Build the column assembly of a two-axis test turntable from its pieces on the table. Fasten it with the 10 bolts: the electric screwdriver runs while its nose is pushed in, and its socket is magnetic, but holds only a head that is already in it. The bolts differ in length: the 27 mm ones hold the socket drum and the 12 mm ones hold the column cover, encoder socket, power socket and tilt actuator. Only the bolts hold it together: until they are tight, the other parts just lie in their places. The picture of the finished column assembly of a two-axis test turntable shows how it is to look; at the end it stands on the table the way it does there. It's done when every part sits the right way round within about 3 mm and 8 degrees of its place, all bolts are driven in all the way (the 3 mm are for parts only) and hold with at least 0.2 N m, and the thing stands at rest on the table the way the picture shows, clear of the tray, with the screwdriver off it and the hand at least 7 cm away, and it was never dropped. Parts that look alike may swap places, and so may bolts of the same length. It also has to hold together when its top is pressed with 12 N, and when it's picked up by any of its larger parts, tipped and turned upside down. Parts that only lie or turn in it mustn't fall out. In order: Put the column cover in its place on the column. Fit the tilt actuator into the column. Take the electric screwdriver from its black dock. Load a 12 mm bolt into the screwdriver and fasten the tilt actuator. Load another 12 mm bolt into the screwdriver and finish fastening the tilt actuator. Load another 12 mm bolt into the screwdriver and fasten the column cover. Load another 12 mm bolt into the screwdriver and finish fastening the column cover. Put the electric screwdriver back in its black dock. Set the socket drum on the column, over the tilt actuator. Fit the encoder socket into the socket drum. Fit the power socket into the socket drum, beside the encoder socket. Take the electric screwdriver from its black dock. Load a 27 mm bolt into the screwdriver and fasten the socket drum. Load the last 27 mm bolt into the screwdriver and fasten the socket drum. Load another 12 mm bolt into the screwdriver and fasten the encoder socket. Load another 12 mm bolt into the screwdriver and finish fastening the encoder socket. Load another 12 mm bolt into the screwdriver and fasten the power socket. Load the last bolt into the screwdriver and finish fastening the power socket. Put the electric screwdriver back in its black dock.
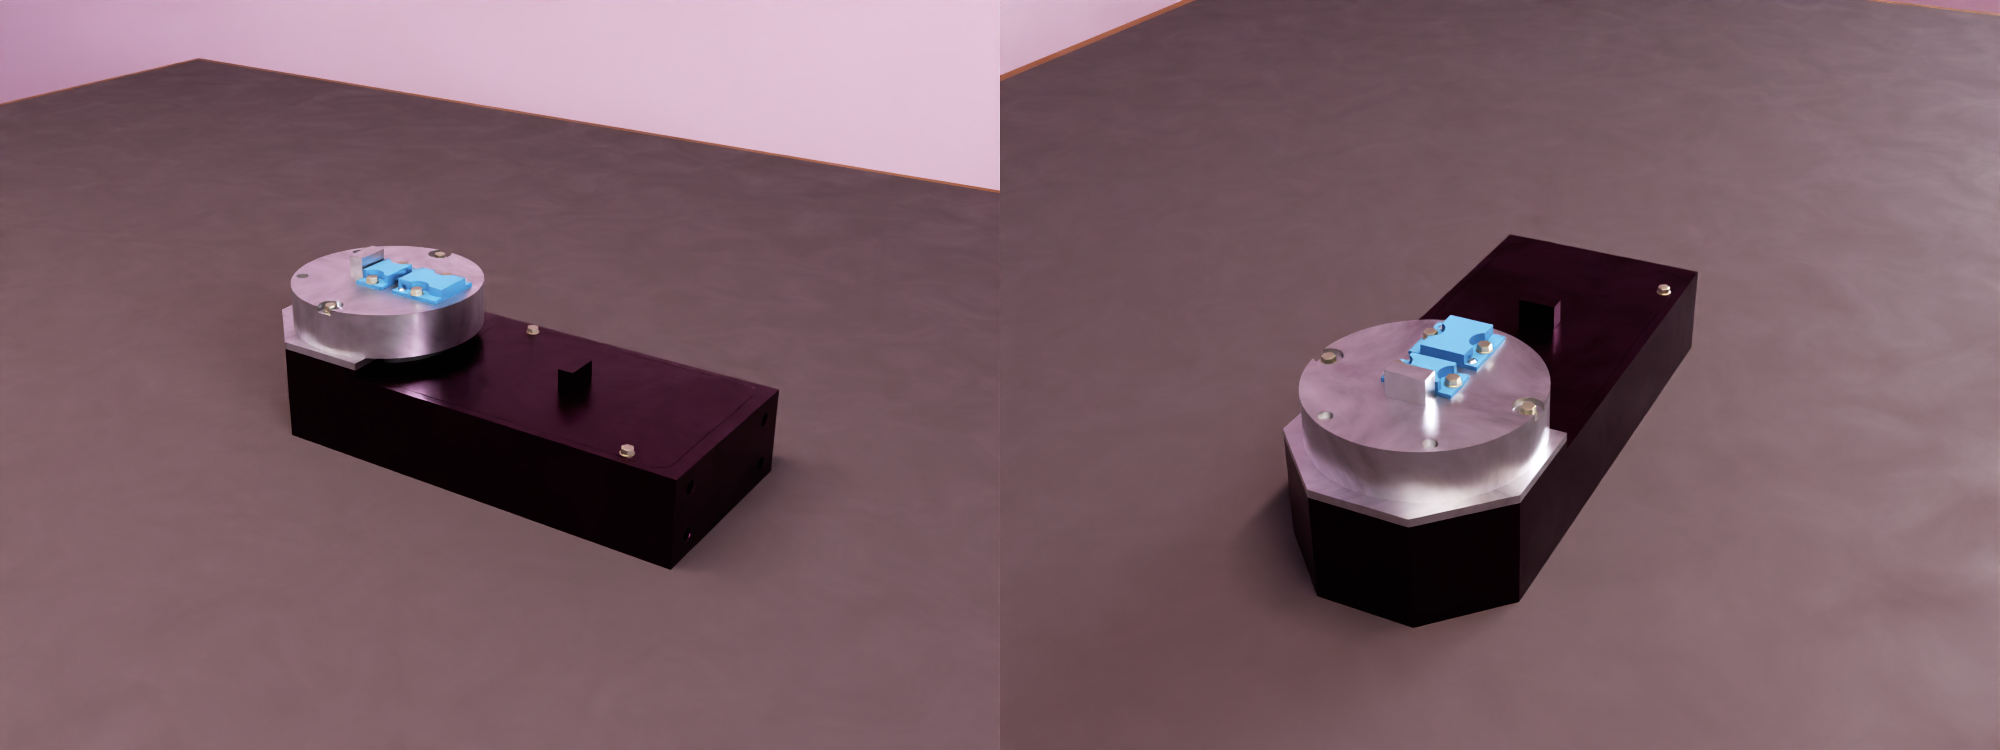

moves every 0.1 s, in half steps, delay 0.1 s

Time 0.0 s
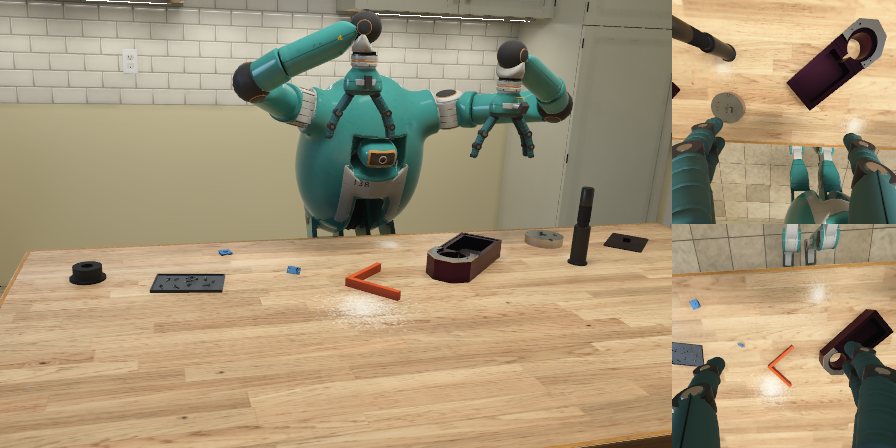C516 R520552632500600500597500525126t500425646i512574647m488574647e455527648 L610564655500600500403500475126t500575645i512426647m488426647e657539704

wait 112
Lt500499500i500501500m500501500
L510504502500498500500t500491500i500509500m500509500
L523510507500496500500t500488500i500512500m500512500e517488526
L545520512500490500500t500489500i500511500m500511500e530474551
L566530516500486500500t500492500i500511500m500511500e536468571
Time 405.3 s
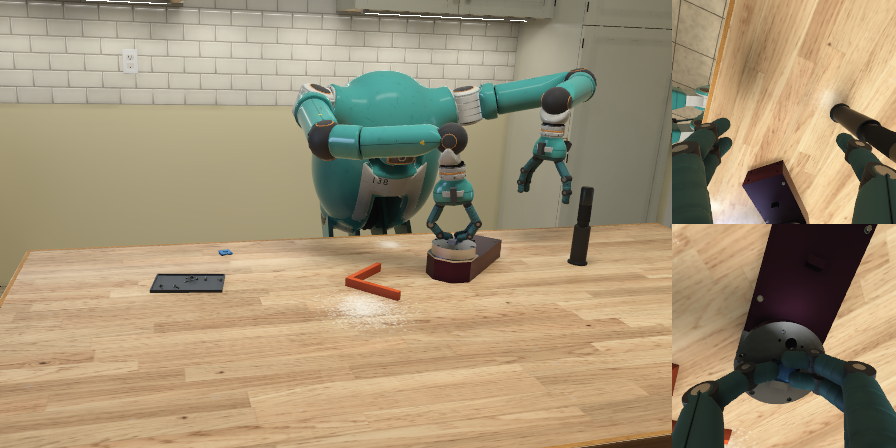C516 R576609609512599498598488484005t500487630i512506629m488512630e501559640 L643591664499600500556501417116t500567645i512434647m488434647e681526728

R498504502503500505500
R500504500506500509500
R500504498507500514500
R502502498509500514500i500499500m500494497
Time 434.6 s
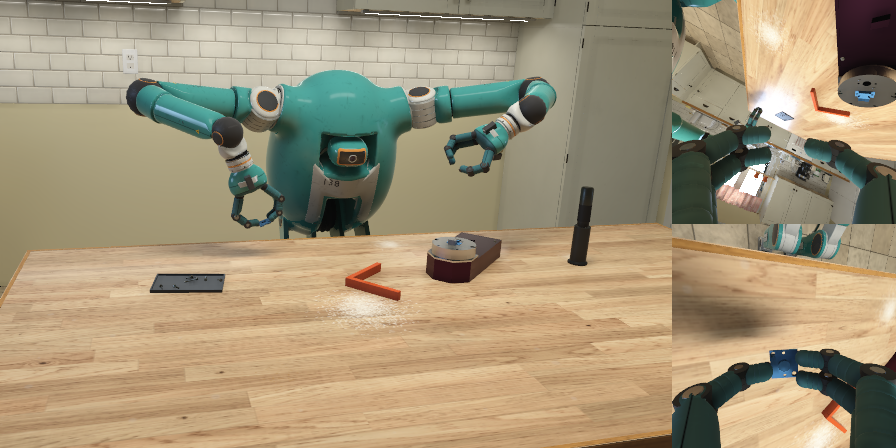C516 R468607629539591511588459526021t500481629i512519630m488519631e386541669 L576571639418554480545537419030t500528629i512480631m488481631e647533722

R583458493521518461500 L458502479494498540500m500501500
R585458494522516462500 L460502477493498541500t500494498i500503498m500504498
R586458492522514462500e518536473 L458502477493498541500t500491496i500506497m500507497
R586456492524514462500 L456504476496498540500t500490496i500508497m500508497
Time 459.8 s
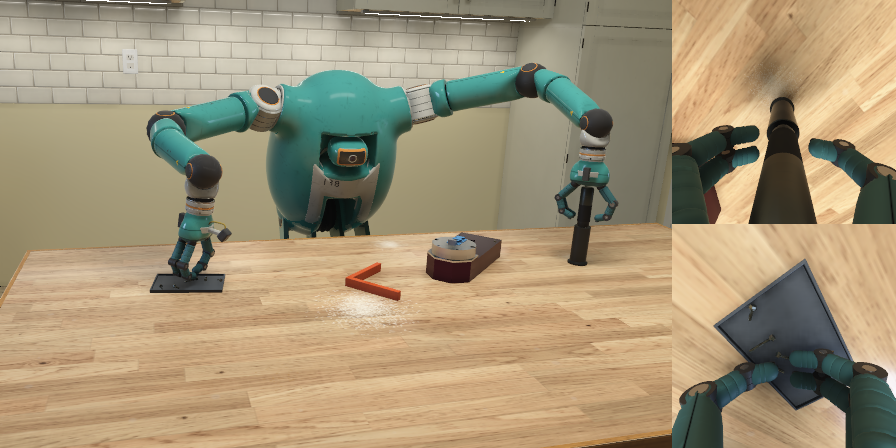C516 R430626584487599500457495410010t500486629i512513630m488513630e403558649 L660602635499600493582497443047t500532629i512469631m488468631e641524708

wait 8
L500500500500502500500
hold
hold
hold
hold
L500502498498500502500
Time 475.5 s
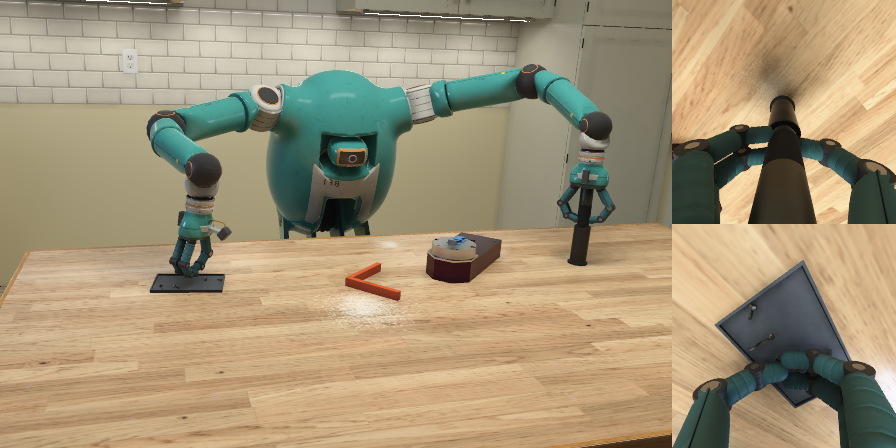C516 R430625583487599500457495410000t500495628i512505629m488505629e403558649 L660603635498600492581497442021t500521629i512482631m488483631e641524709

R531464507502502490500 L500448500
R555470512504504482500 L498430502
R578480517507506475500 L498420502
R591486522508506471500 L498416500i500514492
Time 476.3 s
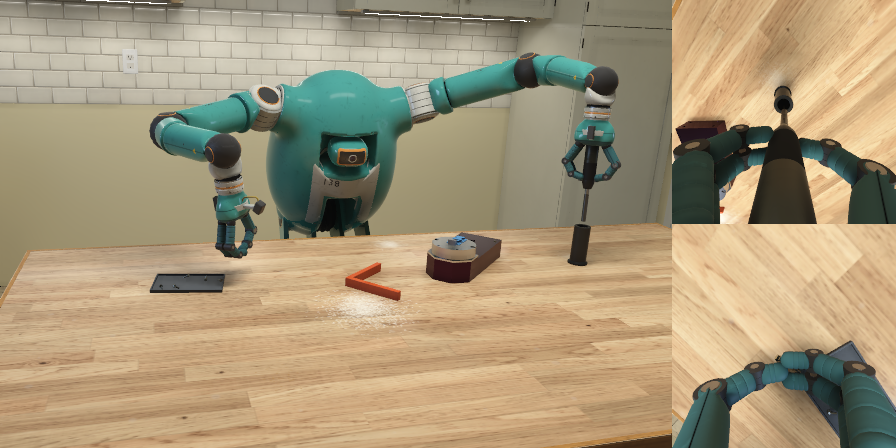C516 R459615590518598508453516413000t500495628i512505629m488505629e406558647 L658576635496600491581498441021t500521629i512482631m488483631e640517712

R597492523509506467500 L424494482493518521500
R599490523509508467500 L412504479492518527500e498502498
R599488523511508468500 L410506479490518527500
R600488521511506468500e522528491 L409506478488520526500
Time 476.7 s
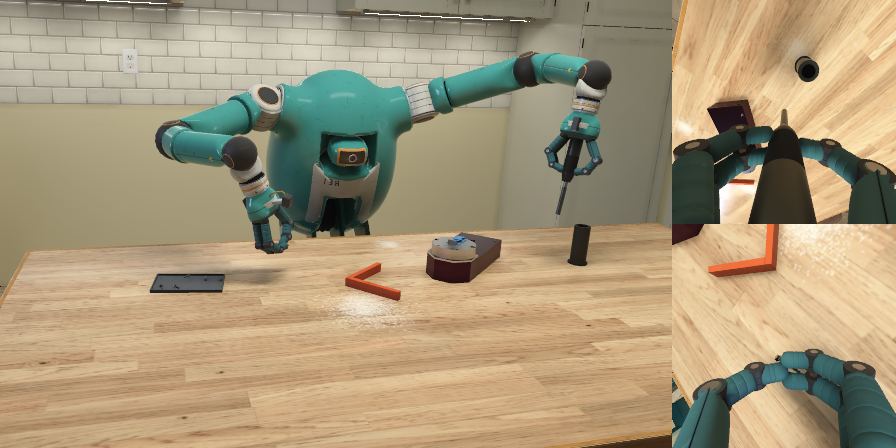C516 R481612595542590513455533417000t500495628i512505629m488505629e410564645 L642573631480597488573507432021t500521629i512482631m488483631e639516711

R600490519509506467500 L408506480488520528500
R598490521509506467500 L410506481488520528500
R598488521511504468500 L410506481486518528500e500508490
R594492520511504470500 L408508480484518527500
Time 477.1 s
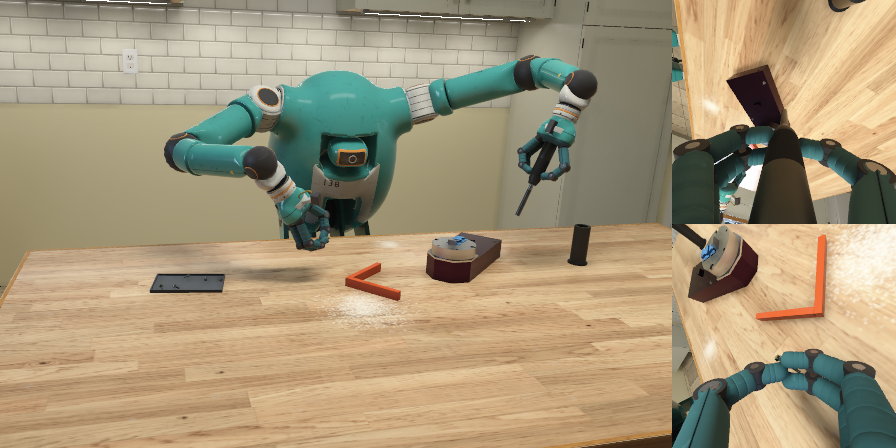C516 R504609600563576517461549422000t500495628i512505629m488505629e416571643 L621574626459590485559514421021t500521629i512482631m488483631e639519709

R586494518510504472500 L409510478484518525500
R566496516509504477500 L407512478484518525500
R545496510505504485500 L407510478482516527500
R523498505502502492500 L406510480480514526500
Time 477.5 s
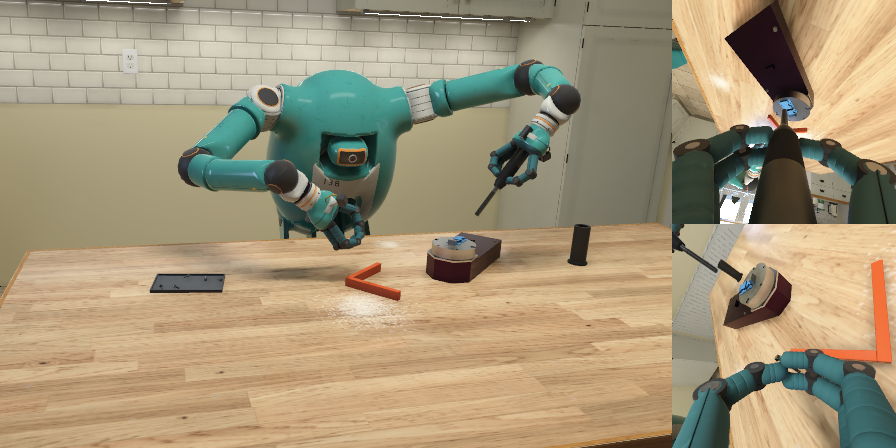C516 R523607604577560521471562428000t500495628i512505629m488505629e423579643 L600576621440578482545514412021t500521629i512482631m488483631e639522706

L406508480480514526500
L407508478480514526500e490528469
Re498498500 L409510476480514524500
L414516480481512522500
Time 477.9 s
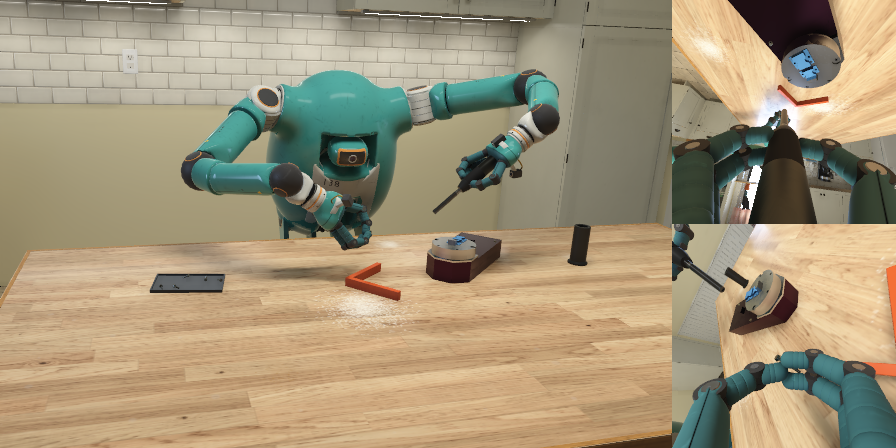C516 R526607605579557520472564428000t500495628i512505629m488505629e425582643 L579578616423561479532508406021t500521629i512482631m488484631e638528700

L424520482481508521500
L439546487489506514500
L453540488492504509500
L469532491
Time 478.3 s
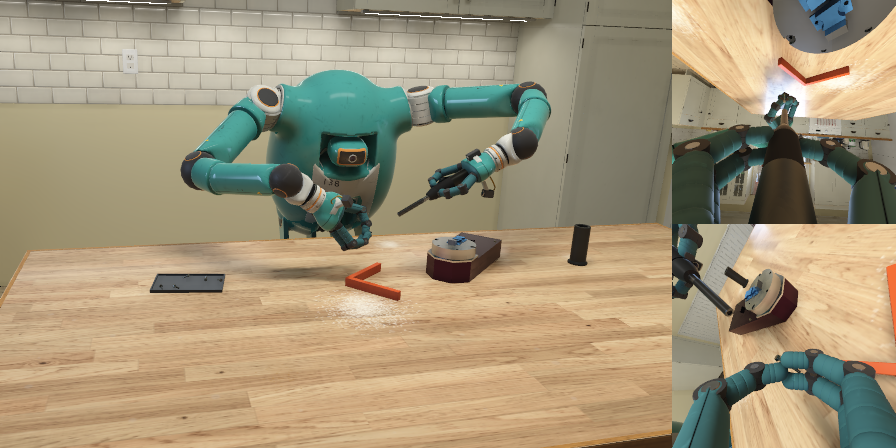C516 R526607605579557520472564428000t500495628i512505629m488505629e425581643 L562583612414547479524501403021t500521629i512482631m488484631e635536693

L480518496
L490508498
hold
hold
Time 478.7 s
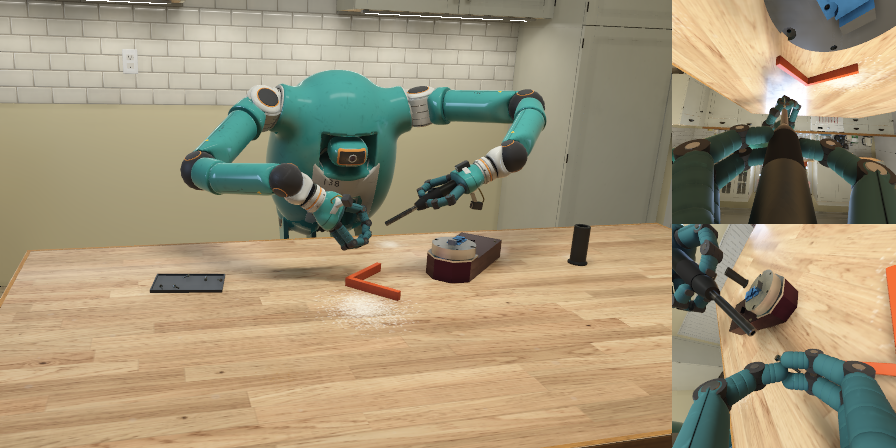C516 R526607605579557520472564428000t500495628i512505629m488505629e424581643 L556588611413545479523500403021t500521629i512482631m488484631e633540690

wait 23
Li500514493
hold
hold
hold
hold
hold
hold
hold
hold
hold
hold
hold
hold
hold
hold
L498500500498500500500
L496502499492504498500
L492504500484508497500
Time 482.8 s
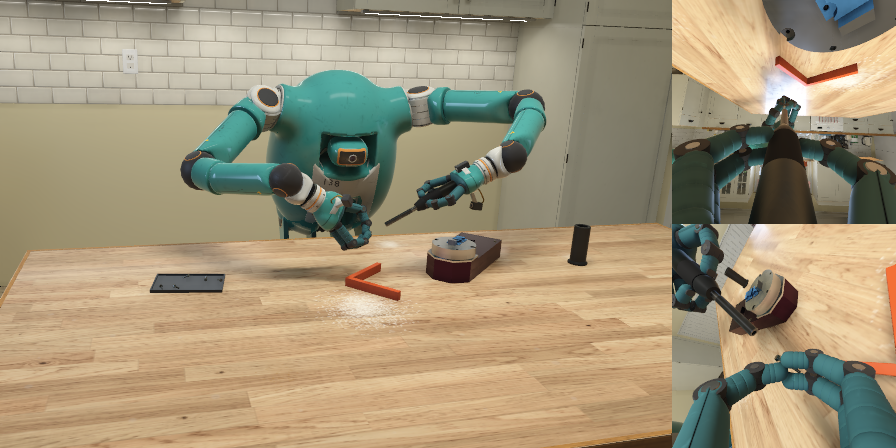C516 R526607605579557520472564428000t500495628i512505629m488505629e424581643 L556588611413545479523498403020t500521629i512482631m488484631e633540690

L488506499477512495500
L484506497473516494500
L484508497471516494500
L486508497473514494500
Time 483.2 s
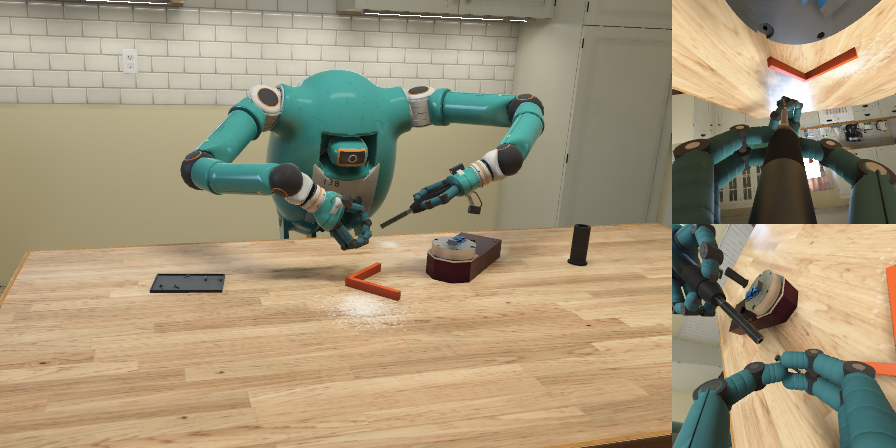C516 R526607605579557520472564428000t500495628i512505629m488505629e424581643 L553590610413544480513480403020t500521629i512482631m488484631e633543689

L486508497478510495500
L486506497486506497500
L488504499
L492502498
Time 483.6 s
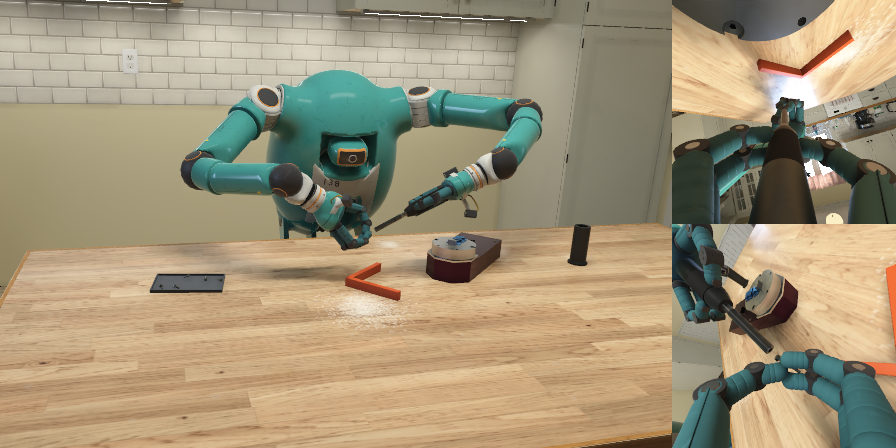C516 R526607605579557520472564428000t500495628i512505629m488505629e424581643 L550592610413544479505466406020t500521629i512482631m488484631e632546687

L496502499
L496502499
L496502499
L498500500500500498500
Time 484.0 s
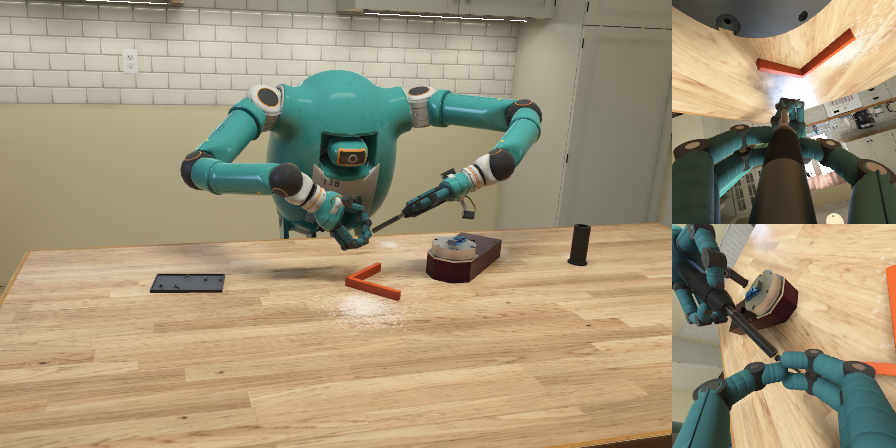C516 R526607605579557520472564428000t500495628i512505629m488505629e424581643 L549592609413544479506466406020t500521629i512482631m488484631e631547687

R500498500 L498498500
L494494499501500496500
L492492498502502492500
L490486498503502486500
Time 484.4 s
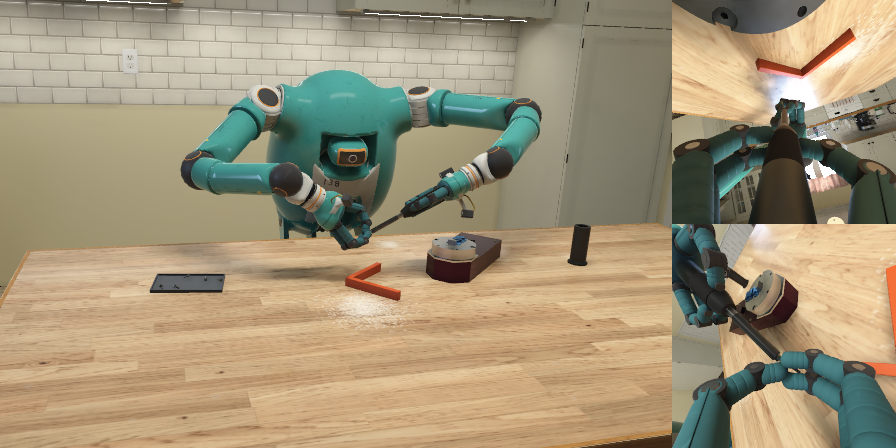C516 R526607605579557520472564428000t500495628i512505629m488505629e425581643 L548592609414546479505467406020t500521629i512482631m488484631e631546686

L484478499505500477500
L480474498509498469500
L478474495515494468500
L479478493511498468500
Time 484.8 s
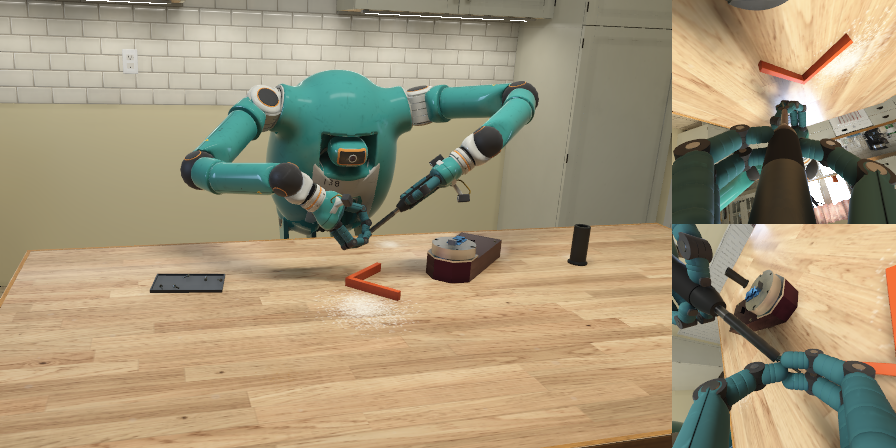C516 R526607605579557520472564428000t500495628i512505629m488505629e424581643 L545588608424562482500471404020t500521629i512482631m488484631e626535683

L481480494499510467500
L482484496498512471500
L484486497509496479500
L488490497511488486500
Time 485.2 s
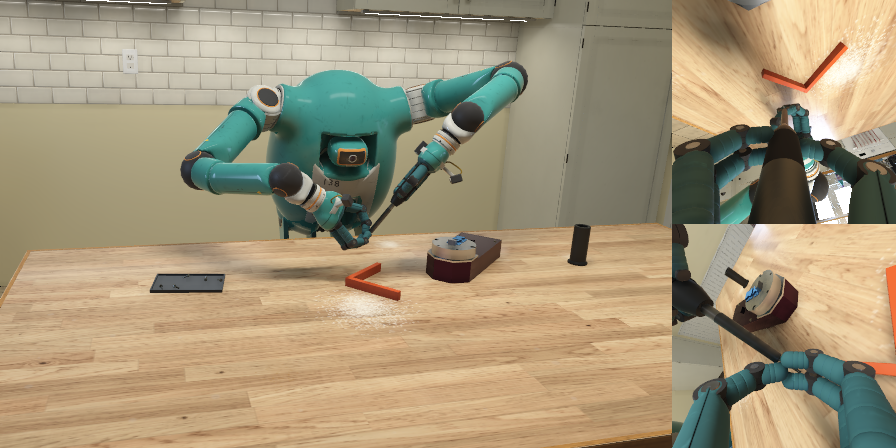C516 R526607605579557520472564428000t500495628i512505629m488505629e424581643 L541584607439578486490475404020t500521629i512482631m488484631e616522678

L494496499504496493500
L500498500498504498500
L504498501
Rt500501500 L505494503
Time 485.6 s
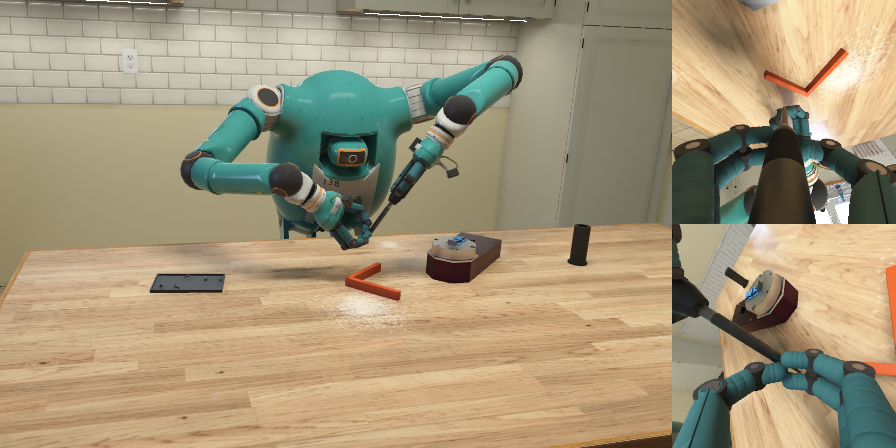C516 R526607605579557520472564428000t500495628i512505629m488505629e424581643 L540583607443581487492478403020t500521629i512482631m488484631e612518676

L507488504
L510482502
L514478503
L515474505
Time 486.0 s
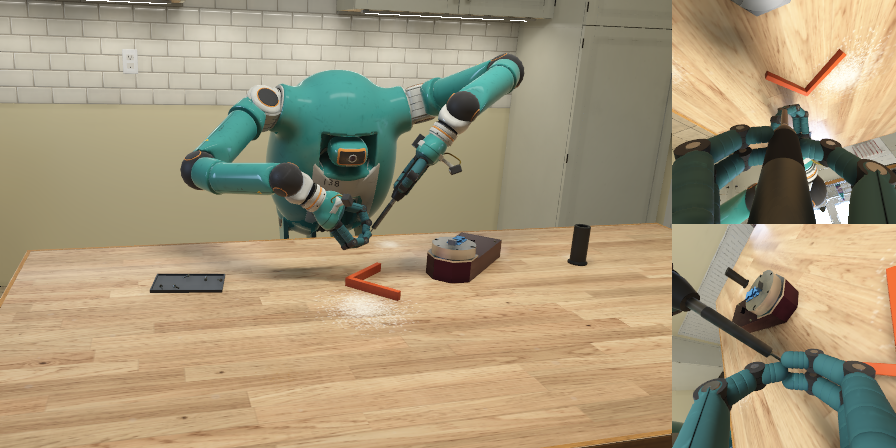C516 R526607605579557520472564428000t500495628i512506629m488505629e425581643 L542581608443581487492478403020t500521629i512482631m488484631e613517677

L517472506
L516476503
R500502500m500499500 L508488502
R500500500 L500498500
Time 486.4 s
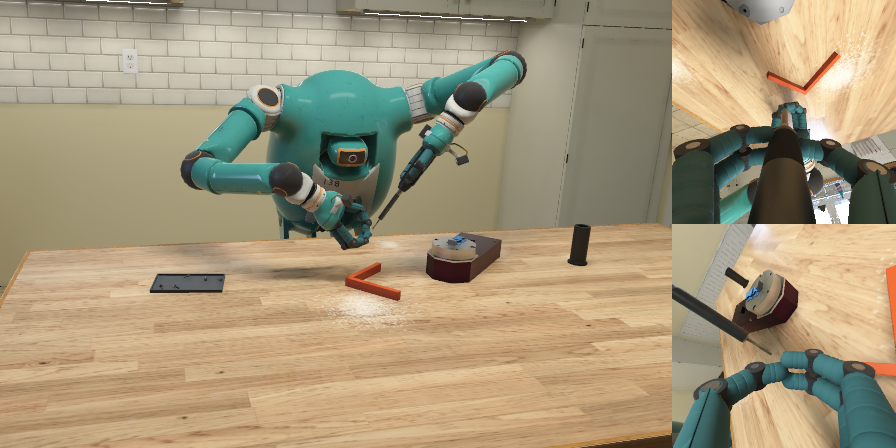C516 R526607605579557520472564428000t500495628i512505629m488505629e425581643 L546576609443581487492478403020t500521629i512482631m488484631e615515680

L498502500
hold
hold
hold
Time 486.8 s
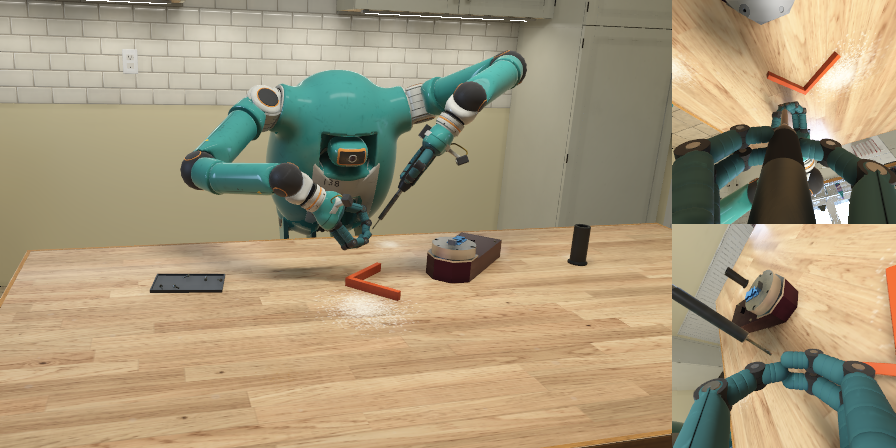C516 R526607605579557520472564428000t500495628i512505629m488505630e425581643 L545576608443581487492478403020t500521629i512482631m488484631e615515680

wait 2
L502498500
hold
L502498498
hold
